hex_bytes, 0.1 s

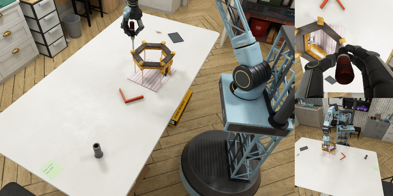R -93 809 1340, -5 100 1, -91 -5 40, 14, tips 0 -23 174, 30 11 175, 0 14 177, -30 95 176. Base. Camera 1154, 0 73 68, 100 0 0

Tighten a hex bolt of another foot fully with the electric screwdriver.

80080080A800800800FEF800800800800800800800800800800800800800800800
